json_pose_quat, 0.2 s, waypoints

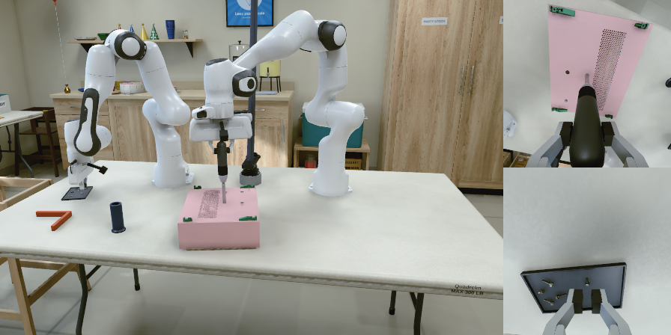R 255 -679 44, 0 0 -100, 98 21 0, 10. L 495 -5 284, 0 2 -100, 34 -94 -2, 33. Camera 1748 316 617, -94 -17 -29, -17 99 -1
{"right": {"position": [0.255, -0.679, 0.044], "rotation": [0.002, 0.628, 0.778, 0.000], "gripper": 0.010}, "left": {"position": [0.495, -0.005, 0.284], "rotation": [0.009, -0.985, -0.173, -0.004], "gripper": 0.033}}

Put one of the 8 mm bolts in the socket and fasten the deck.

{"right": {"position": [0.256, -0.679, 0.044], "rotation": [-0.004, 0.630, 0.776, 0.001]}, "left": {"position": [0.495, -0.004, 0.280], "rotation": [0.002, -0.986, -0.167, 0.000], "gripper": 0.000}}
